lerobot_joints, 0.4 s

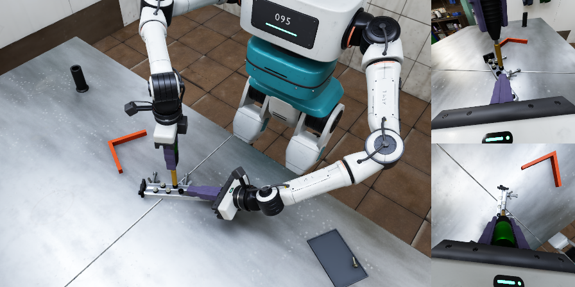R joints 98 10 -100 61 -79 87 -72, 567 -61 919, 1 -1 -100, -85 -53 0, 36. L joints 63 32 -91 70 -35 36 -89, 555 -7 796, 15 -88 -46, -99 -17 0, 0. Torso joints 327. Base. Camera 1000 405 1723, -52 -38 -76, -60 80 1
{"right_j1.pos": 98.2, "right_j2.pos": 9.9, "right_j3.pos": -100.1, "right_j4.pos": 60.7, "right_j5.pos": -79.4, "right_j6.pos": 86.7, "right_j7.pos": -72.0, "right_grip.pos": 28, "left_j1.pos": 63.5, "left_j2.pos": 31.9, "left_j3.pos": -90.7, "left_j4.pos": 69.9, "left_j5.pos": -34.7, "left_j6.pos": 35.7, "left_j7.pos": -88.7, "left_grip.pos": 0, "t1.pos": 327.0, "forward.pos": 0.0, "left.pos": 0.0, "turn_left.pos": 0.0}

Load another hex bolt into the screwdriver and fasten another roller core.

{"right_j1.pos": 97.3, "right_j2.pos": 9.6, "right_j3.pos": -100.5, "right_j4.pos": 60.0, "right_j5.pos": -79.8, "right_j6.pos": 85.9, "right_j7.pos": -72.3, "right_grip.pos": 0, "left_j1.pos": 62.0, "left_j2.pos": 30.8, "left_j3.pos": -90.0, "left_j4.pos": 67.6, "left_j5.pos": -34.5, "left_j6.pos": 36.5, "left_j7.pos": -90.2, "left_grip.pos": 0, "t1.pos": 326.6, "forward.pos": 0.1, "left.pos": 0.0, "turn_left.pos": 0.0}
